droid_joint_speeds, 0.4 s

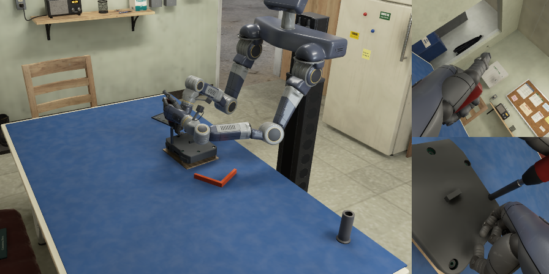R joints -3 29 -14 94 6 -93 -7, 514 -97 826, -12 -13 -98, 91 39 -16, 4, tips 18 33 106, 18 61 108, 7 43 74, -10 40 66, -21 39 60. L joints 3 41 -28 52 131 -57 -14, 574 -93 1016, -37 -89 25, -92 32 -20, 0, tips 69 -94 79, 22 -47 90, 5 -36 80, -11 -31 67, -28 -39 73. Torso joints 529. Base. Camera 1361 1496 1728, -46 -76 -45, -86 51 2

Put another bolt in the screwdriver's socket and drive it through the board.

[0.00, 0.00, 0.00, 0.00, 0.00, 0.00, 0.00, 0.96, 0.000, 0.000, 0.000, 0.000, 0.000, 0.000, 0.000, 0.000, 0.000, 0.000, 0.000, 0.000, 0.000, 0.000, 0.000, 0.00, 0.00, 0.00, 0.00, 0.00, 0.00, 0.00, 1.00, 0.000, 0.000, 0.000, 0.000, 0.000, 0.000, 0.000, 0.000, 0.000, 0.000, 0.000, 0.000, 0.000, 0.000, 0.000, 0.000, 0.000, 0.000, 0.000]
